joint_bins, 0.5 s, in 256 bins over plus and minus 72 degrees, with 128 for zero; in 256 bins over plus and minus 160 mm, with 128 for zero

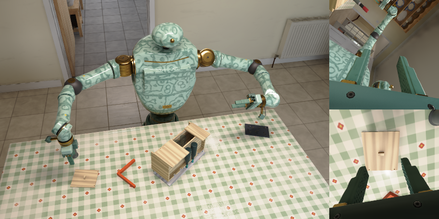R joints 98 68 -92 66 -121 105 55, 507 -557 172, -1 2 -100, -100 1 1, 54. L joints 46 78 -40 93 -38 95 -1, 436 309 332, 0 -100 0, 50 0 86, 44. Torso joints 287. Base. Camera 1485 -289 1318, -73 15 -67, 19 98 1

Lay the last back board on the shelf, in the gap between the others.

114 125 125 123 139 105 156 116 128 129 128 129 128 128 128 102 126 128 128 128
